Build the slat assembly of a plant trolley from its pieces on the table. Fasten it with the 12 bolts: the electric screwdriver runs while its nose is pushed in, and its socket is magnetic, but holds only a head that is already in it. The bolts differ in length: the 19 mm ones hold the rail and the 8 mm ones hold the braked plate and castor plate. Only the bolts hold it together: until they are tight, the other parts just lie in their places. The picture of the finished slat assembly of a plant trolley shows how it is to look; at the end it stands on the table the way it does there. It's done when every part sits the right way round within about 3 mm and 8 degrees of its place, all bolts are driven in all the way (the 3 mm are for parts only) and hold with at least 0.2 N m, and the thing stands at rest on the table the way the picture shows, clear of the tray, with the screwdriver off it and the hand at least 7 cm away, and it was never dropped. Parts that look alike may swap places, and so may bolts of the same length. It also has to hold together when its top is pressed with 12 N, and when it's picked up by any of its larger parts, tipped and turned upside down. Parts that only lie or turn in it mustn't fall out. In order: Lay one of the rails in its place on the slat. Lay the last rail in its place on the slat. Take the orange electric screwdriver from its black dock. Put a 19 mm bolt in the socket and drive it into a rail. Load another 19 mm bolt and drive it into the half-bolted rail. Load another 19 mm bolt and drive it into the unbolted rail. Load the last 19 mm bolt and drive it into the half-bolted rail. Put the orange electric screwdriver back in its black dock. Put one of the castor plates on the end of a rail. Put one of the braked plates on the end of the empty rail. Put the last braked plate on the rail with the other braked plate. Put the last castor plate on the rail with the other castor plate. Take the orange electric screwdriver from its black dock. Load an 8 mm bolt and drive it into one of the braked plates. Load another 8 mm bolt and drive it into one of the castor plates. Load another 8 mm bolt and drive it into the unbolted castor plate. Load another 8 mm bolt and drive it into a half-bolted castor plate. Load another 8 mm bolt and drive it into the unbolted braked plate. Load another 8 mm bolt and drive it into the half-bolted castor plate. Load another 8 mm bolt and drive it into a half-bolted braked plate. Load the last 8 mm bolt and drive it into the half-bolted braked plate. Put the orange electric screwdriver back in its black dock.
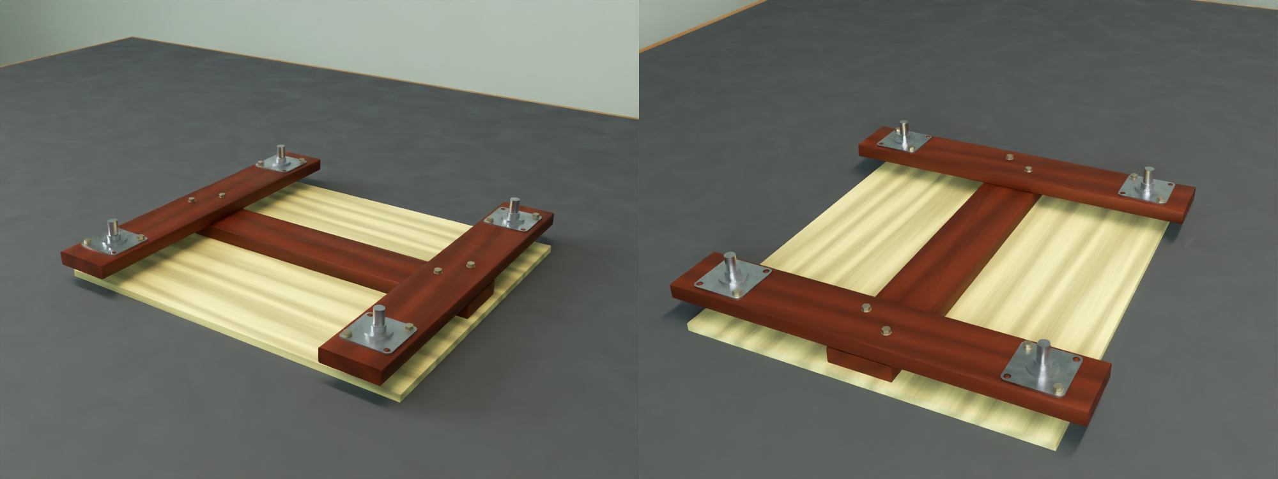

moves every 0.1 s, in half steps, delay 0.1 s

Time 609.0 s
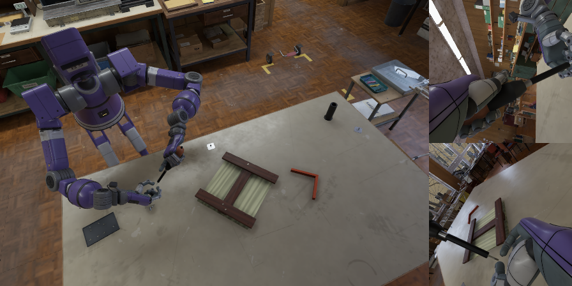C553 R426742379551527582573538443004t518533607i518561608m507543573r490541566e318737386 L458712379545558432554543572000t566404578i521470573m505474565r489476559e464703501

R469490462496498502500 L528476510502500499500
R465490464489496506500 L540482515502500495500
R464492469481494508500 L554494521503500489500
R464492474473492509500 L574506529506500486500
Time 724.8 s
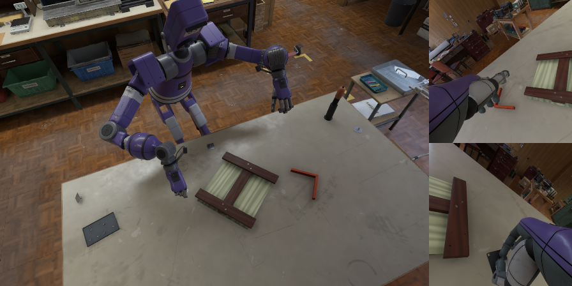C553 R455759378499600497535498406000t518537606i518558607m507545563r490543556e374716432 L564707458500600501470499596000t565404580i523419605m505416611r487421606e563701542

R557528501498522501500
R539536502498512501500
R522532502500506500500
R511522503
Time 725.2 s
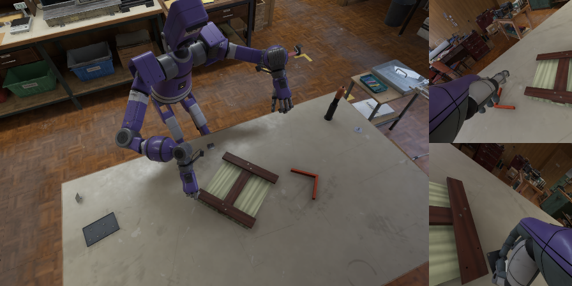C553 R465764378498600497522498402000t518537606i518558607m507545563r490543556e390725430 L564707458500600501470499595000t565404580i523419605m505416611r487421606e563701542

R505512502
R503506501
hold
hold
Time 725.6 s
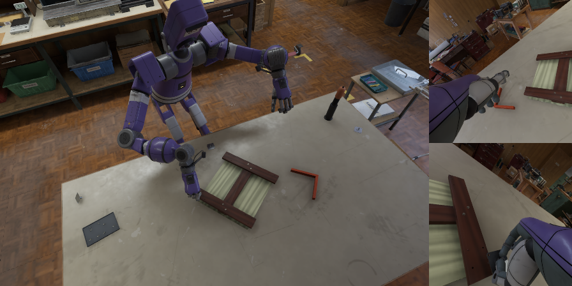C553 R467767379498600497521498402000t518537606i518558607m507545563r490543556e391726431 L564707458500600501470499596000t565404580i523419605m505416611r487421606e563701542

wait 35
R501500502
R508502503
R518506504
R529508503500502500500
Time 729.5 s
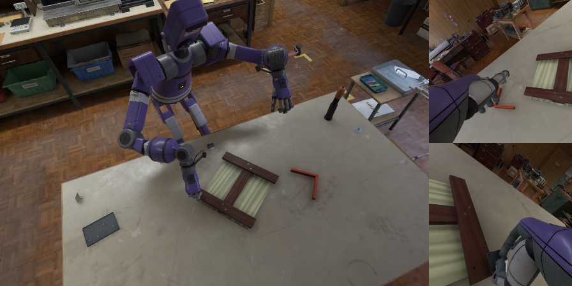C553 R467768379498600497521498402000t518537606i518558607m507545563r490543556e392727431 L564707458500600501470499596000t565404580i523419605m505416611r487421606e563701542

R532510506
R529512507
R521510505
R510510502
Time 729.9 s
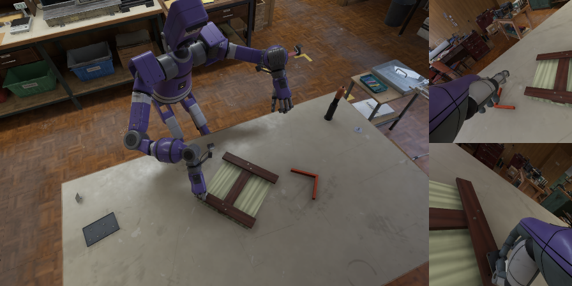C553 R474770380498600497520498402000t518537606i518558607m507545563r490543556e398729431 L564707458500600501470499596000t565404580i523419605m505416611r487421606e563701542

R503508501
R500508500
R500506500
R500504500
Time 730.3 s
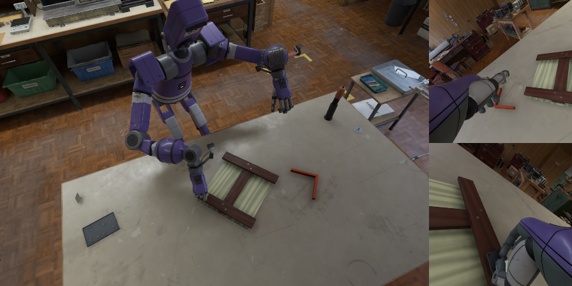C553 R475772380498600497520498402000t518537606i518558607m507545563r490543556e399730431 L564707458500600501470499596000t565404580i523419605m505416611r487421606e563701542

hold
R500500500500496500500
R500500500500492500500
R498502501
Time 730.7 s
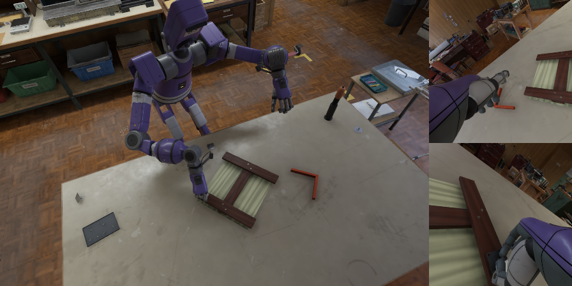C553 R475772380498600497522498402000t518537606i518558607m507545563r490543556e399730432 L564707458500600501470499596000t565404580i523419605m505416611r487421606e563701542

Re494494497
R498500501500504500500
R497500499500508500500
R499500498500510500500
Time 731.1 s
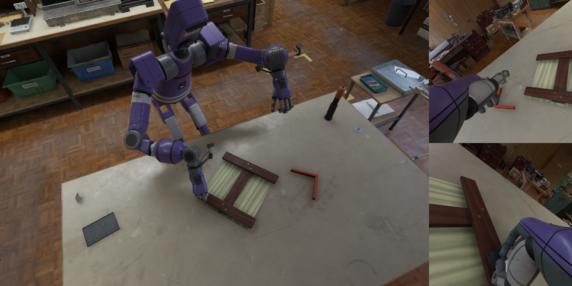C553 R474772380498600497522498402000t518537606i518558607m507545563r490543556e398729431 L564707458500600501470499596000t565404580i523419605m505416611r487421606e563701542

R499502498500510500500
R502502499t501504498i501496498
R503502501
R501502502500496500500
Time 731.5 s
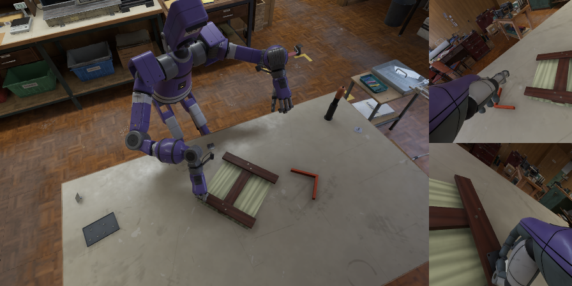C553 R475772380498600497517497401000t518537606i519558607m507545563r490543556e399730431 L564707458500600501470499596000t565404580i523419605m505416611r487421606e563701542

R499502503500492500500
R498502501500490500500
R498502501500490500500
R497502499
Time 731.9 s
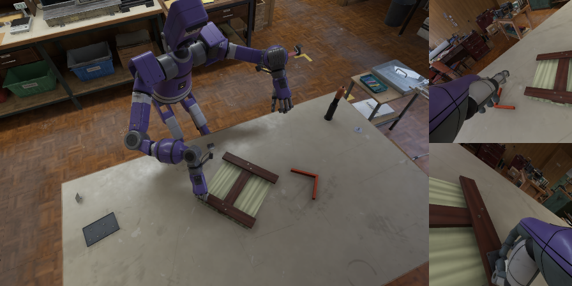C553 R475773380498600497522497403000t518537606i519558607m507545563r490543556e398730431 L564707458500600501470499596000t565404580i523419605m505416611r487421606e563701542

R499502498
R499502498500504500500
R502502499500508500500
hold
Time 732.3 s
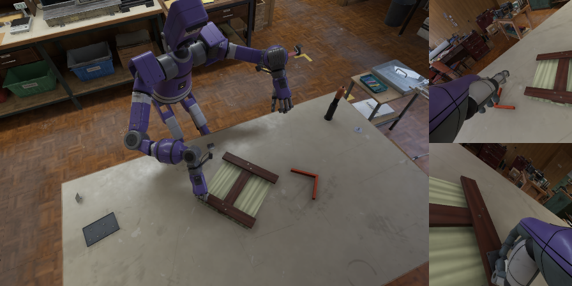C553 R475773380498600497522497402000t519537606i519558607m507545563r490543556e398729431 L564707458500600501470499596000t565404580i523419605m505416611r487421606e563701542

hold
R500502500
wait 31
Rt500503499
Rt500501499i500498499
Rt500499500i500501500
hold
Rt500498500i500502500
Rt500497501i500503500
Rt500496501i499504500
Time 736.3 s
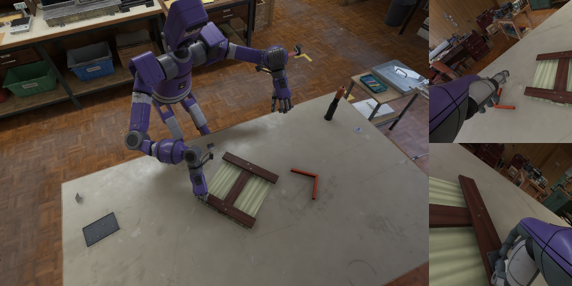C553 R475773380498600497520497402002t518535606i519559607m507545563r490543556e399730431 L564707458500600501470499596000t565404580i523419605m505416611r487421606e563701542

Rt500497500m500499503r500499502
Rt500498500m500499507r500499505
Ri500501500m500499509r500499505
Rr500499505
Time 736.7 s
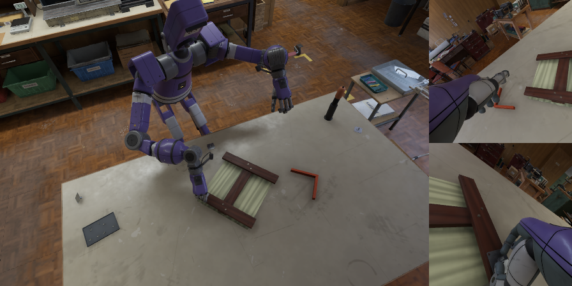C553 R475773380498600497520497402007t518532606i518563607m507544566r490542558e399730431 L564707458500600501470499596000t565404580i523419605m505416611r487421606e563701542

R500494500t500499500m499500505r500499505
R500488500r500499505
R499478503
R499472503t499499500i499501500m500500501
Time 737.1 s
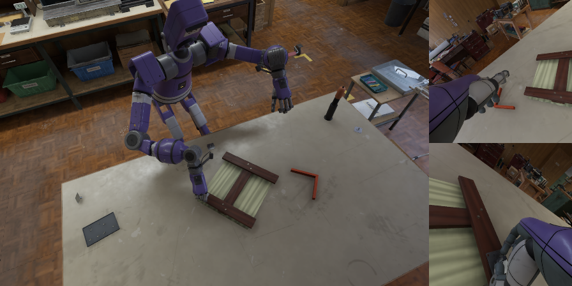C553 R475772380498600497520497402008t518531606i518563607m506543573r490541564e399730431 L564707458500600501470499596000t565404580i523419605m505416611r487421606e563701542

R490472498
R475478495503500501500t499498500i499502500
R467484493504500498500i500501500
R467486493504500498500
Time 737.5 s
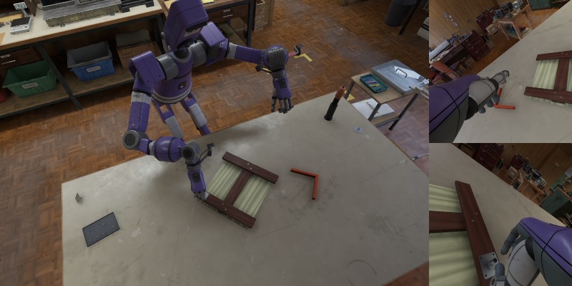C553 R472766380498600497520498402009t517530606i518565607m506543574r490540566e396727430 L564707458500600501470499596000t565404580i523419605m505416611r487421606e563701542

R473490496
R480494497502500499500
hold
R497500499
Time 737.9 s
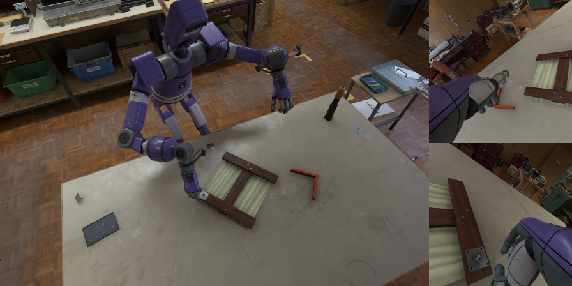C553 R466764379499600499520499402011t517529606i518565607m506543574r490540566e391726431 L564707458500600501470499596000t565404580i523419605m505416611r487421606e563701542

hold
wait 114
R500498500
R502494504500498500500
R504488507500494500500
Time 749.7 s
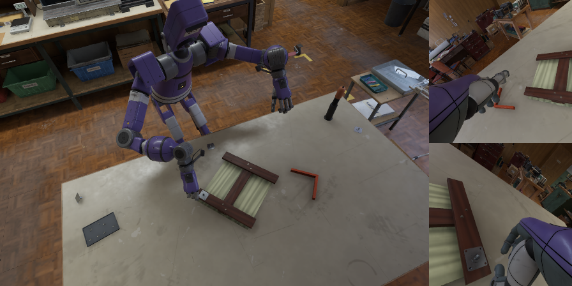C553 R466764379499600499521499402011t517529606i518565607m506543574r490540566e391725430 L564707458500600501470499596000t565404580i523419605m505416611r487421606e563701542

R507482510500486500500
R511476512500480500500
R515470515500472500500e491480491
R518464518500468500500
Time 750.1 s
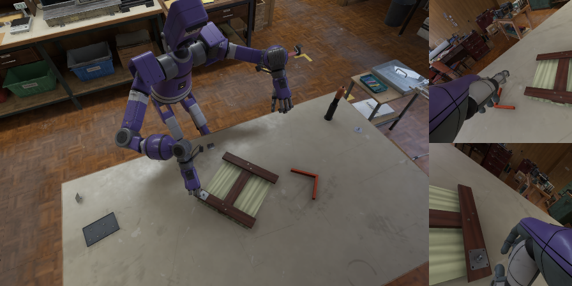C553 R468760382499600499532500405011t517529606i518565607m506543574r490540566e390724430 L564707458500600501470499596000t565404580i523419605m505416611r487421606e563701542

R518462522500466500500
R519462524502464499500
R519462524502464499500
R519460524500464500500
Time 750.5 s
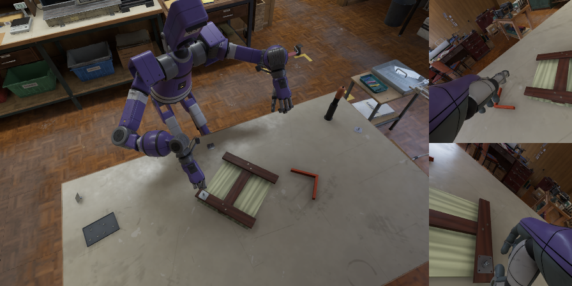C553 R472753385499600499552500415011t517529606i518565607m506543574r490540566e388720428 L564707458500600501470499596000t565404580i523419605m505416611r487421606e563701542

R518460522500466500500
R517462520502466499500
R516466518502470499500
R516472517501476502500
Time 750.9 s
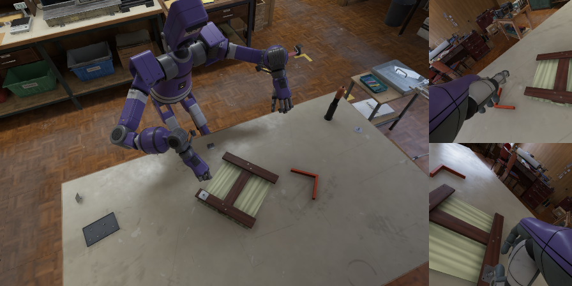C553 R476744391500600500574500433011t517529606i518565607m506543574r490540566e388716426 L564707458500600501470499596000t565404580i523419605m505416611r487421606e563701542

R515476515501480502500
R512480514500484500500
R507484510502490499500
R505488506502496499500
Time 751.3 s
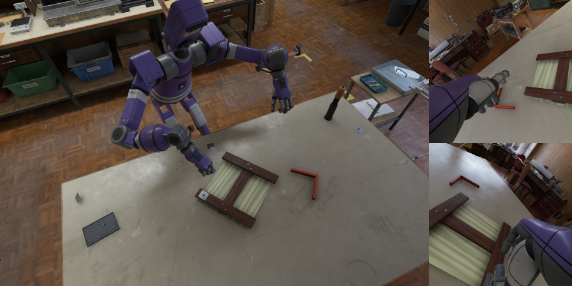C553 R479739394499600499583500444011t517529606i518565607m506543574r490540566e390715425 L564707458500600501470499596000t565404580i523419605m505416611r487421606e563701542

R504494503500498500500
hold
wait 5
B499501500
B494504500
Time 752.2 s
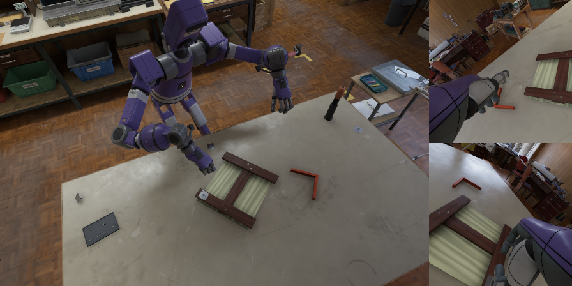C553 R479738394499600500584501445011t517529606i518565607m506543574r490540566e391714425 L564707458500600501470499596000t565404580i523419605m505416611r487421606e563701542

B484512500
B472520500
B463526500
B458530500
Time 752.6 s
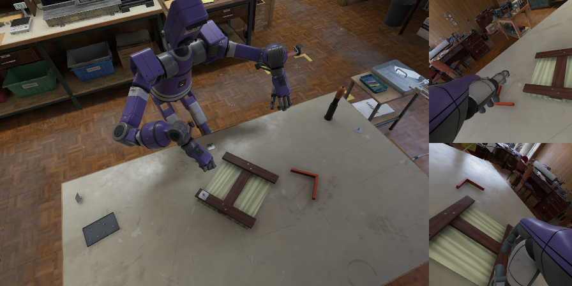C553 R479738399499600500584501445011t517529606i518565607m506543574r490540566e390714432 L564708462500600501470499596000t565404580i523419605m505416611r487421606e563701549

B457531500
B459529500
B466524500
B476517500
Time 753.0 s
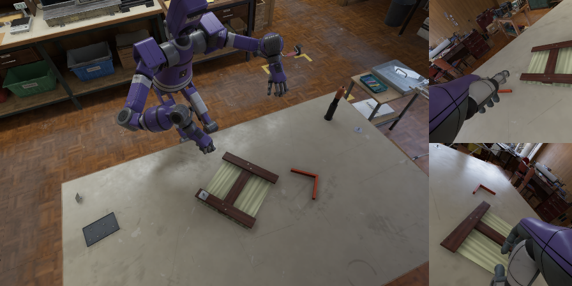C553 R479738424499600500584501445011t517529606i518565607m506543574r490540566e390714454 L563707488500600501470499596000t565404580i523419605m505416611r487421606e563701571

B488509500
hold
hold
hold
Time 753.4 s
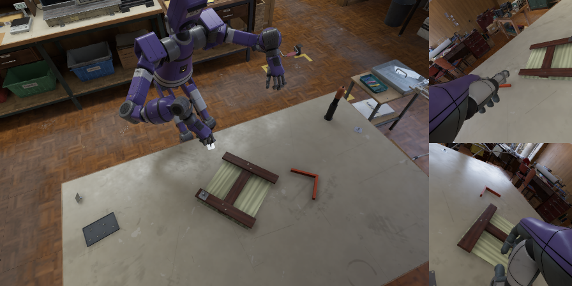C553 R478737433499600500584501445011t517529606i518565607m506543574r490540566e390714463 L563707496500600500470500596000t565404580i523419605m505416611r487421606e563701580

hold
hold
hold
hold
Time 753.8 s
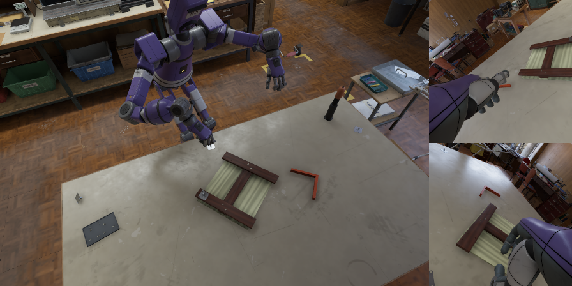C553 R478738432499600500584501445011t517529606i518565607m506543574r490540566e390714462 L563707495500600501470499596000t565404580i523419605m505416611r487421606e563701579

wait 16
Rt500498500i499502500
R498506505
R497516511500502500500i500502500
R497530520500506500500
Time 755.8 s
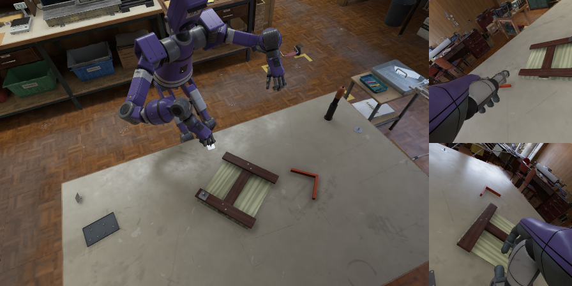C553 R478738433499600500584501445013t517527606i517567608m506543574r490540566e390714463 L563707495500600501470499596000t565404580i523419605m505416611r487421606e563701579

R494544528500512500500
R494558539500516500500
R493570547500518500500
R494574548500518500500
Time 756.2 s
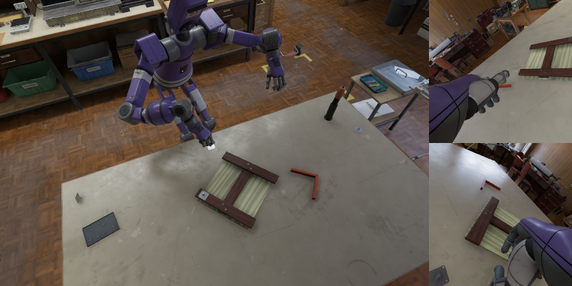C553 R477749440499600500578501437014t517527606i517568608m506543574r490540566e387718465 L563707495500600501470499596000t565404580i523419605m505416611r487421606e563701579

R493572547500518500500
R494564539500516500500
R492558536500512500500
R494546528500510500500
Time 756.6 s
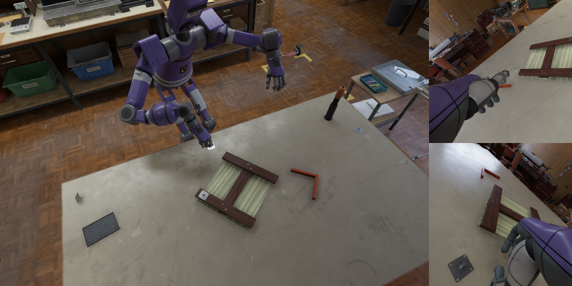C553 R476763449499600500570500428014t517527606i517568608m506543574r490540566e384726471 L563707495500600501470499596000t565404580i523419605m505416611r487421606e563701579

R496536522500508500500
R499524516
R500514509
hold
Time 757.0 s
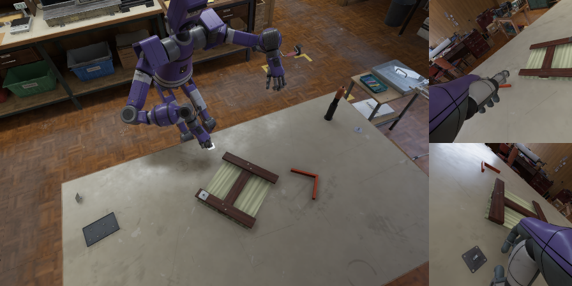C553 R475770453499600500566500425014t517527606i517568608m506543574r490540566e383730474 L563707495500600501470499596000t565404580i523419605m505416611r487421606e563701579

R500502500
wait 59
R501502502500502500500
R505504504500504500500
R511506508500508500500t500501500i500499500
